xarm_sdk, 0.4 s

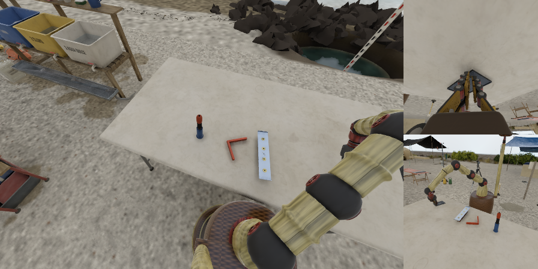R 419 -526 43, -52 -17 -84, 31 -95 0, 6. Base. Camera 47 195 863, 52 9 -85, 16 -99 0
arm.set_servo_cartesian([419.0, -526.3, 43.2, 180.0, 32.9, 18.0])
arm.set_gripper_position(36)
base.move(0.0, 0.0, 0.0)

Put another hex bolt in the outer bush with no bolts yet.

arm.set_servo_cartesian([410.3, -452.6, 68.5, 181.9, 27.2, 22.2])
arm.set_gripper_position(0)
